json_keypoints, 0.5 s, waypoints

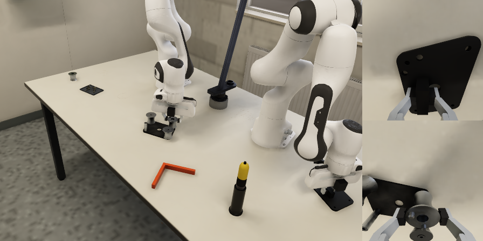R 349 24 56, 0 -2 -100, -59 80 -2, 49. L 184 709 21, 0 0 -100, -87 49 0, 16. Camera 1164 944 818, -58 -62 -53, -74 67 4
{"right": {"points": [348.6, 26.7, 176.3, 369.5, -3.6, 56.9, 328.2, 52.2, 55.7]}, "left": {"points": [183.8, 708.4, 140.9, 168.2, 717.3, 20.9, 199.4, 699.8, 20.9]}}

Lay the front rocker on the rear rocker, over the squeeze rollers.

{"right": {"points": [348.5, 26.6, 166.3, 366.5, 0.4, 46.8, 331.1, 48.2, 45.8]}, "left": {"points": [183.6, 708.6, 140.9, 174.7, 713.5, 21.0, 192.2, 703.8, 20.9]}}
